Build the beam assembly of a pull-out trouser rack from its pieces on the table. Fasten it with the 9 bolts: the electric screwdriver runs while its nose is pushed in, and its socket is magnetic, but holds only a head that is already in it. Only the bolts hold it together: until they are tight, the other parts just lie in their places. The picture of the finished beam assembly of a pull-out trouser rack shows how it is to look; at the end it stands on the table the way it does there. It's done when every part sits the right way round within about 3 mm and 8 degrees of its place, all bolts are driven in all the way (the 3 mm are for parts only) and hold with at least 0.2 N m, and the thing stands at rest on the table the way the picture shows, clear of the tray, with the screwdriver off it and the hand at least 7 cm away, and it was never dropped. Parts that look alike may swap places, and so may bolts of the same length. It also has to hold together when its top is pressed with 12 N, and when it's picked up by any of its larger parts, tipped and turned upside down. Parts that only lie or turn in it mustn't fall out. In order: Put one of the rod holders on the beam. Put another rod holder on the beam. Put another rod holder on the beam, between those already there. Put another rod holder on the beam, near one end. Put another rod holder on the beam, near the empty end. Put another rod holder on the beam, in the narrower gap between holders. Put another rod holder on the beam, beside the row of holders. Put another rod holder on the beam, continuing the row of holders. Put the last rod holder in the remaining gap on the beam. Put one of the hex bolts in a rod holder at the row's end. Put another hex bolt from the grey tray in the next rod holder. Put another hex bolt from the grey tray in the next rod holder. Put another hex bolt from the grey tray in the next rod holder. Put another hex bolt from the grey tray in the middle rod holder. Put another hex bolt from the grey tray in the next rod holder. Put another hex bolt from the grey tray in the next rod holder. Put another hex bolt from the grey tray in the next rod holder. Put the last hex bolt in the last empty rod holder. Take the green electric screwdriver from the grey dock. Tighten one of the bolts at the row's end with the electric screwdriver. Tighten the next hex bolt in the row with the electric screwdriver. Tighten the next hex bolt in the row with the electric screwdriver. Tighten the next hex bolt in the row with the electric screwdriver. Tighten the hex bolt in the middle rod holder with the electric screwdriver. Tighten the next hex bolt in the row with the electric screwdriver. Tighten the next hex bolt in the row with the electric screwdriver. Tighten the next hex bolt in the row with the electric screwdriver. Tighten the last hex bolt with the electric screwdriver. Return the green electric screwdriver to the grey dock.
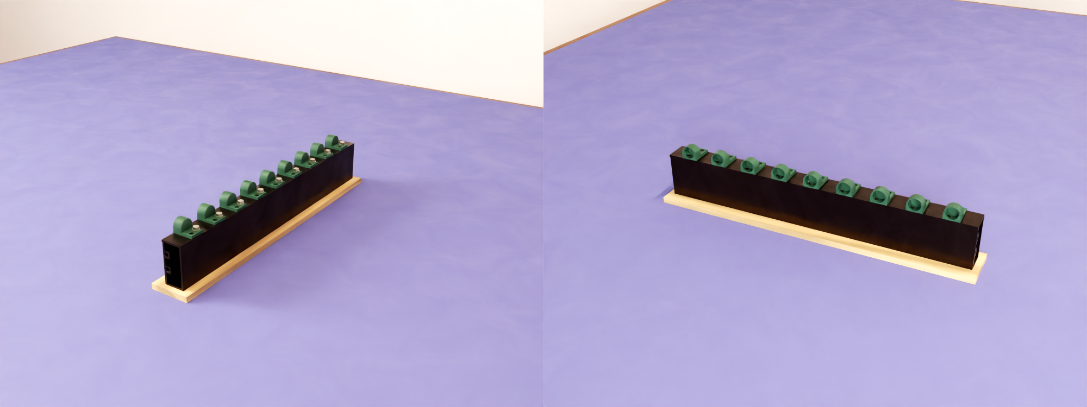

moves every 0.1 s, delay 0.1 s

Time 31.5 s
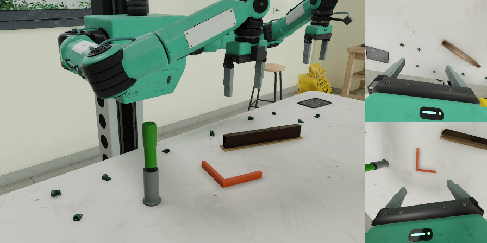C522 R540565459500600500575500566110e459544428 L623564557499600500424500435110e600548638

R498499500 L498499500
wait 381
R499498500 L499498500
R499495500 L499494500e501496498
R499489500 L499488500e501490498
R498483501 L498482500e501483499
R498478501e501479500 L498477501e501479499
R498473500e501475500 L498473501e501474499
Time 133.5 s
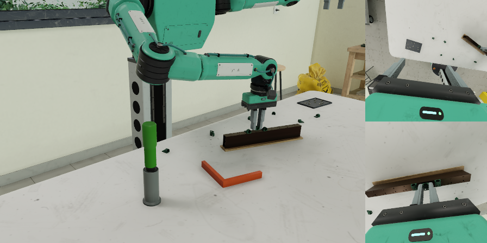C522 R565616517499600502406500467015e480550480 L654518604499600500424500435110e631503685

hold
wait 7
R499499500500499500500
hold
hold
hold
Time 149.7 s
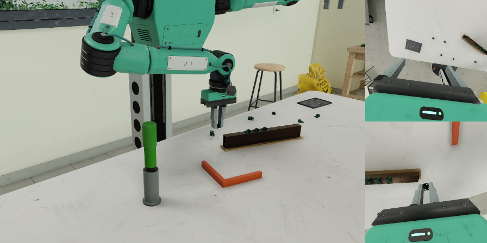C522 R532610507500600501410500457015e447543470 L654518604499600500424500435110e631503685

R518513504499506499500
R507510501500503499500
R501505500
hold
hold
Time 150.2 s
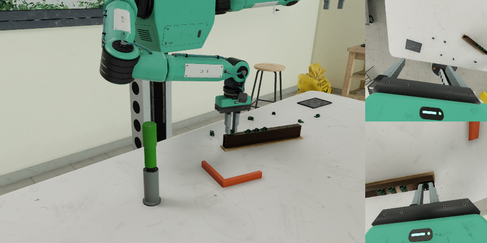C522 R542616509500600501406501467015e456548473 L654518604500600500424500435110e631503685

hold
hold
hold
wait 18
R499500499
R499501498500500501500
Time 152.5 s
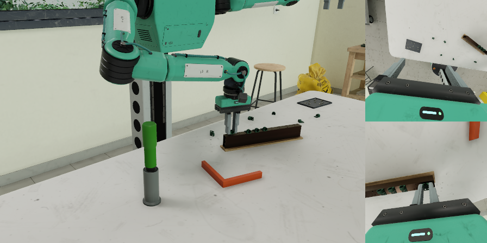C522 R542616509501600501406501466015e456548473 L654518604499600500424500435110e631503685

R499501499
R499501500500500500500
R499502500
R499502500
R499501500
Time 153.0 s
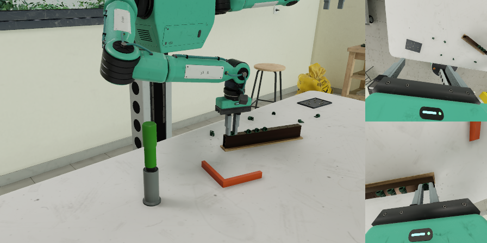C522 R542617508500600501406500467015e457548473 L654518604499600500424500435110e631503685

R499501500
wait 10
R499501500500500500515
R499500500500500500506
R499499500
hold
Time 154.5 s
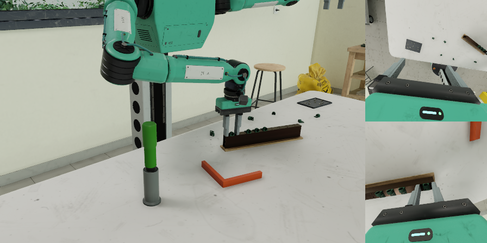C522 R542618508499600501406500467029e457549473 L654518604499600500424500435110e631503685

R498498500
hold
hold
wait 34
R499499500 L498499500
R499494500 L494501498500501500500
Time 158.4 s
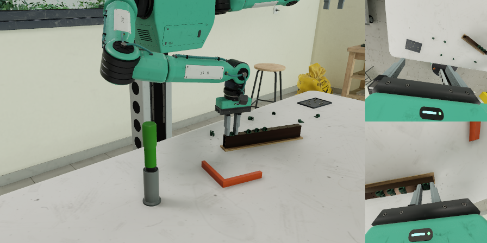C522 R542617508499600501406500467021e457548473 L654518604499600500424500435110e631503685

R499487500 L488504495500503500500
R497474498500502499500 L478510489499507499500
R493462495500505499500 L468516483499510499460
R483457489500511500500 L460521479499512499460
R475456481500517500500 L456524477498513499460
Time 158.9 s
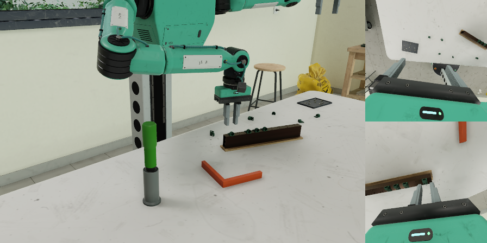C522 R540605507501600500404501471021e455544471 L644524599500600499417500443097e631504685

R469462474500523500500 L454525477498514499460e504502490
R466469469500528501500 L454525477498514500460
R463477466500531501500 L455526477498514500478
R462482465500532500500 L456527476498514500500
R461487464500532500500e455486502 L455527475498514500500e509504473
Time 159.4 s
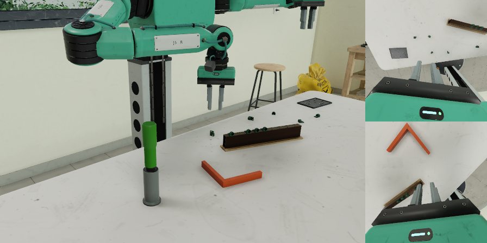C522 R523588492500600500402500518021e435535468 L621538587501600496406500466025e633506679

R460490463500533501500 L454527475498514500500
R460493463500533501500 L455527476498514499500
R460496464500533500500 L456527477498513500500
R459501464500534500500 L457528478498513500500
R459504465500533500500 L458527478498514500500
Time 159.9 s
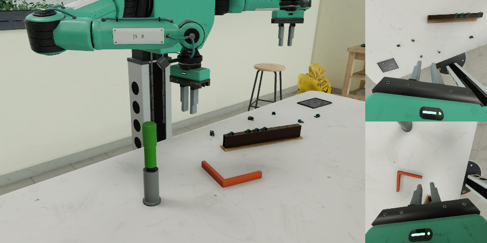C522 R501585470500600500434500575021e407528473 L596555573501600493400500492025e638511659

R463508469500529501500 L457528477498514500500e503512455
R470509474500524500500 L456529477498513501500
R481510484500515500500 L457530477498513501500
R490510492500508500500 L459532477498513501500
R497506498 L460531477497513500500e492520453
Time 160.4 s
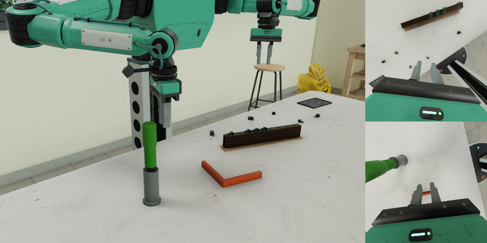C522 R487590459500600501465499594021e397524478 L575569562498600490401500515025e638517639

L459532478497513500500
L459533480498513501500
L460533480498513501500
L461534481498512501500
L462535481498512501500e480523463
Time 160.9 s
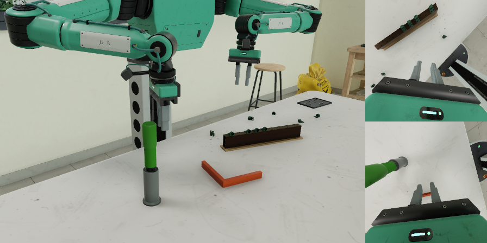C522 R487591458500600501467499594021e396525478 L554587550495599488407500538025e632529615

L464537481498512501500
L467538482498511501500
L468541484498510501500
L471542486498510501500
L477541489499508500500
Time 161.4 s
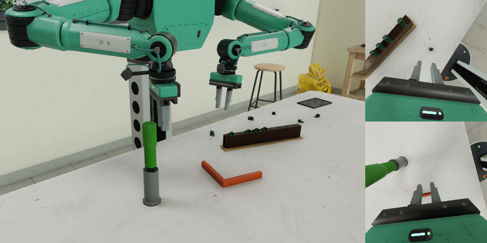C522 R487591458500600501467499594021e396525478 L535608540491599487417500556025e620543598

L484537493499505500500
L492527497e491513496
L498517500499501501500
L500508501
hold
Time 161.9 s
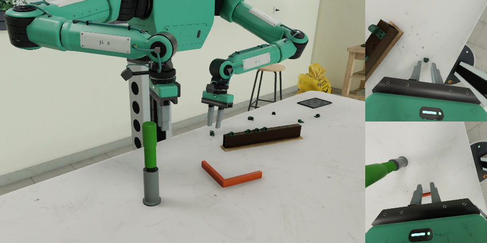C522 R487591458500600501467499594021e396526478 L529623537489598486421500561025e613552593

L500499501
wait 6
L500502501
L500506501
L499511501
L499513501500501499500
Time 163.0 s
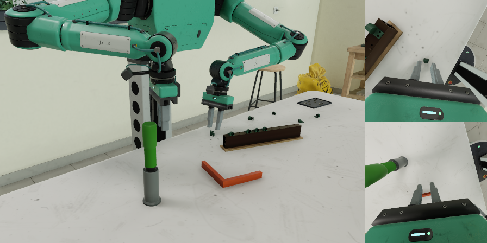C522 R487591458500600501467499594021e396526478 L529624537489598486421500561025e612553594

L500511501
L500508501500500500500
hold
L500501502
L500499501500500500475
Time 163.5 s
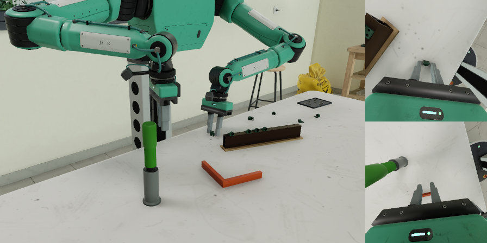C522 R487591458500600501467499594021e396526478 L529629537489599487421500562025e611556594

hold
L500499501
hold
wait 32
L500496501
L500490501
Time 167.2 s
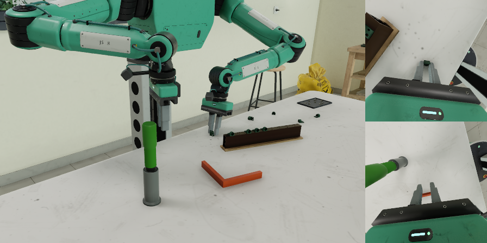C522 R487591458500600501467499594021e396526478 L529629537489599487421500562015e611556594

L505480500500504499500
L514468499502511498500
L524463498504519497500
L533466497505527495500
L539473497505532494500e515458498
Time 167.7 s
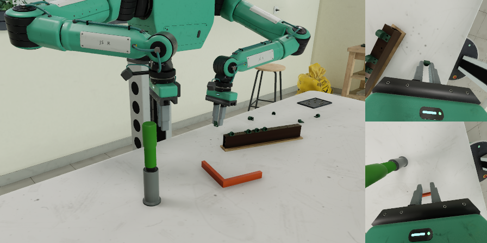C522 R487591458500600501467499594021e396526478 L534618536490599491431500573015e615546593

L540478497504534494500
L540483498503534494500
L540487498502534494500
L541490498501533493500
L540492498500533491500
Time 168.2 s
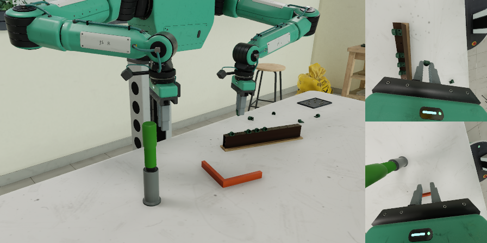C522 R487591458500600501467499594021e396526478 L555607534498600501485499599015e622528594

L539494498499533489500e506477504
Re503499498 L538496498497532486500
L536497497495530484500
L534498497492528482500
L533500498489526481500
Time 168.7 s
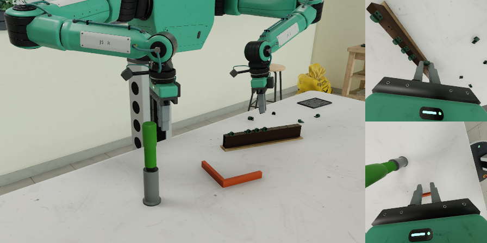C522 R487591458500600501467499594021e396525478 L575605532519598493542499591015e626517598

L530501498486525481500
L528502498483523481500
L526502499480521481500
L523503499477519481500
L520504499475517483500e511534539
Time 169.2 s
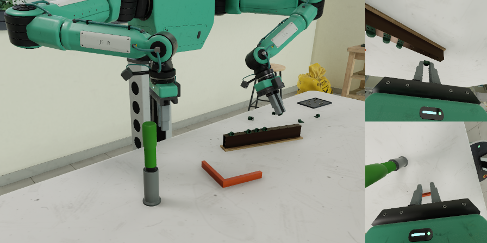C522 R487591458500600501467499594021e396525478 L591606530540580456576498565015e631515607

L518505499473516484500e509549550
L519507500472515485500e505551553
L516508501473513487500
L513508501475511490500
L509508501481508493500
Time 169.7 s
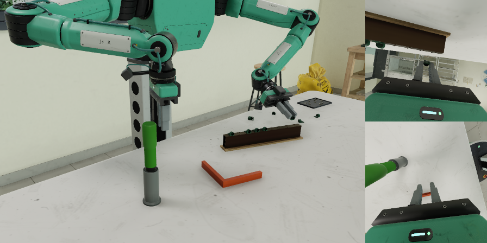C522 R487591459500600501467499594021e396525478 L601609529539538416591499542015e634535629

L506509501488505496500
L503507501494503498500
hold
L500500501
hold
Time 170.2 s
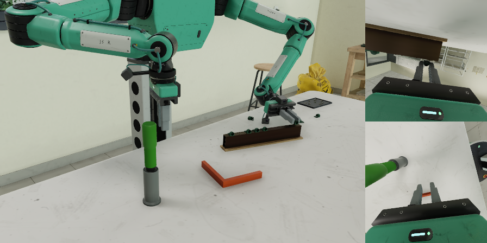C522 R487591458500600501467499594021e396525478 L604613529533518407594500533015e632543634

hold
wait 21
L500501502
L501502502500499501500
L501503502
L500503501
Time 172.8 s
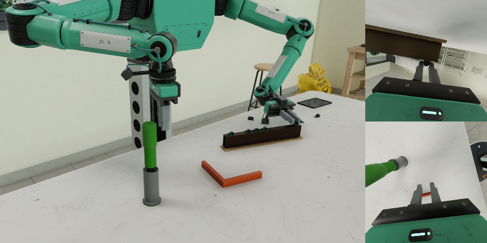C522 R487591458500600501467499594021e396525478 L604614529533518408594501534015e632544634

L500503501
L500502501
L500502501
L500502501
L500502501
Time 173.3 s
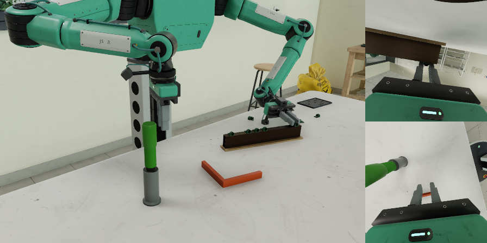C522 R487591459500600501467499594021e396524478 L604615529534518408594501534015e632545634

hold
hold
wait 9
L500501501501500500514
L500500501501500500506
L501498500500500500500
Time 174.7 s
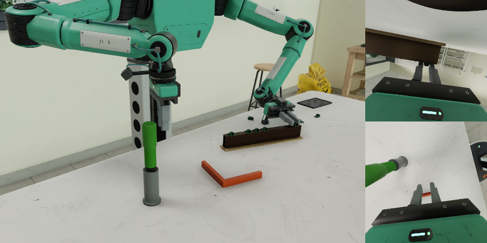C522 R487591458500600501467499594021e396525478 L604615529534518408594500534029e632545634

hold
L500498501
hold
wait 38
R503497505 L500494501
R506496510500499499500 L500488502e503491500
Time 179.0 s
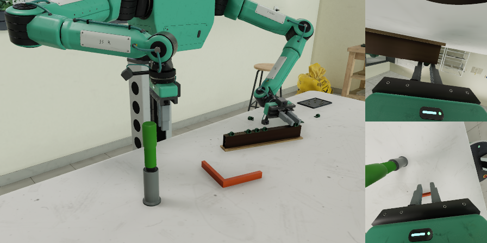C522 R487591458500600501467499594021e396525478 L604615529534518408594500534021e632545634

R513495520501498497500 L501476505502497501500
R520496531502497495503 L504466510505493502500
R528498540502496494500 L510460517510487505500e510470511
R533500545502495493495 L515462526515480509500
R534501547503495493500 L518467532518475512500
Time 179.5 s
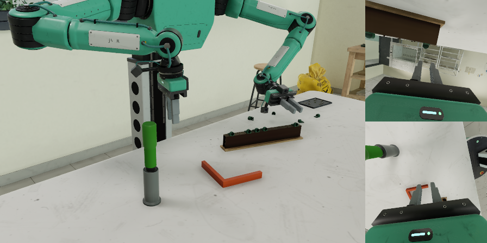C522 R496589470506600503463500593024e400526477 L607602533542526413590501544021e635535638

R534500547503495493500 L519473535519474514500
R533501548503495493500 L520479536518473516500
R532501548504496493500 L520484537516473518500e503475509
R531502549504496493500 L520488537514473520500
R529503549504495494500 L520490537512472520500
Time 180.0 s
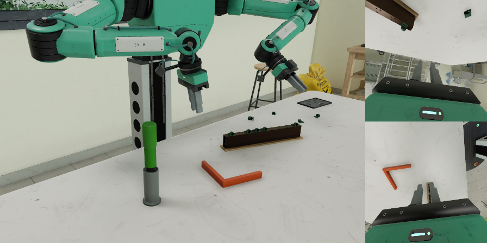C522 R513590495518598509455500589019e412534473 L617589551561563452561501579021e638521644

R530505549504495494500 L520493537511472521500
R532505548504495493500e537520498 L519494537509473523500
R533505547504495493500 L520496536506473524500
R534505547504495493500 L520497536503473523500
R532506546504495494500 L520500536501473523500e494495536
